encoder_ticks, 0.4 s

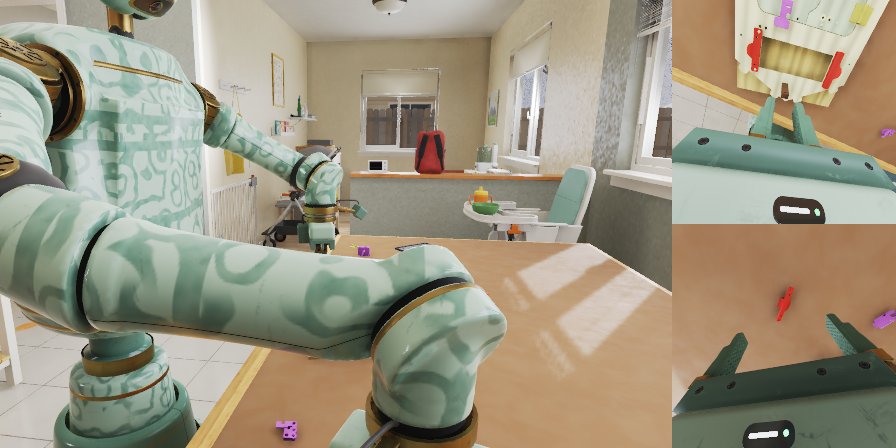R joints 64 48 -60 57 100 -99 -37, 547 -461 90, 0 0 -100, -95 31 0, 110. L joints 60 37 -74 119 102 -120 -48, 373 134 119, 0 0 -100, 26 -97 0, 25. Torso joints 339. Base. Camera 529 -715 410, -14 97 -20, 99 14 0
2776,2596,1364,2700,3185,924,1628,110,2732,2469,1204,3405,3204,686,1506,25,339,0,0,2048

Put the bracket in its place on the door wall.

2743,2584,1393,2665,3157,958,1211,78,2731,2469,1204,3405,3204,686,1506,25,339,0,0,2048
